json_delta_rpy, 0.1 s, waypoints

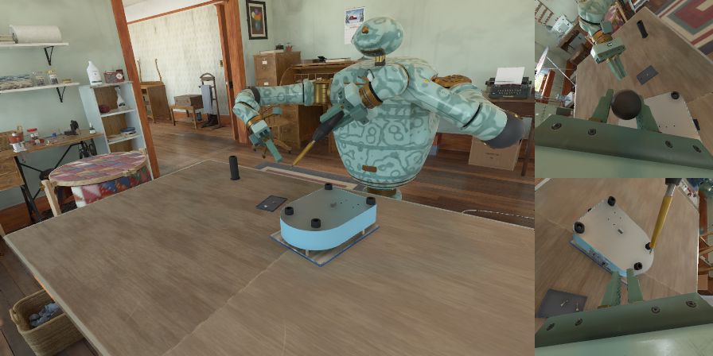R 541 -157 222, 11 69 -71, 69 46 55, 12. L 501 8 342, 11 -82 -55, -66 36 -66, 37. Base. Camera 1301 439 535, -71 -61 -37, -63 78 -8

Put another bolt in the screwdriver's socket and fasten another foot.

{"right": {"position": {"x": -7.1, "y": -4.9, "z": -11.6}, "rotation": {"roll": -1.0, "pitch": -3.7, "yaw": 8.6}, "grip": 0.20}, "left": {"position": {"x": 22.6, "y": 5.3, "z": -1.0}, "rotation": {"roll": 1.9, "pitch": 5.2, "yaw": 7.1}, "grip": 0.25}, "base": {"forward": 0.0, "left": 0.6, "turn_left": 0.0}}
